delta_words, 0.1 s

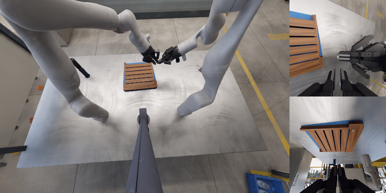R 123 582 513, -77 64 -4, 6 0 -100, 2. L 73 546 478, 53 84 3, 84 -54 5, 12. Camera 800, 0 93 36, 100 0 0

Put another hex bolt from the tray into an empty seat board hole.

R right 0 tipaway 0 close 2 L right 1 down 1 away 3
